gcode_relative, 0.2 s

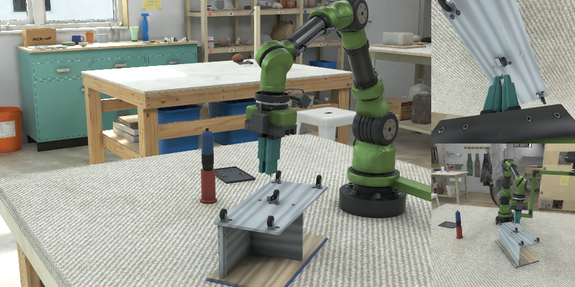R 416 138 204, 5 -2 -100, -32 95 -3, 6. Camera 1087 1149 540, -46 -85 -23, -88 48 -2

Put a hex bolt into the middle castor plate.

G91 G1 X3.5 Y3.0 Z-23.4 A1.3 B3.5 C3.5 S0.1
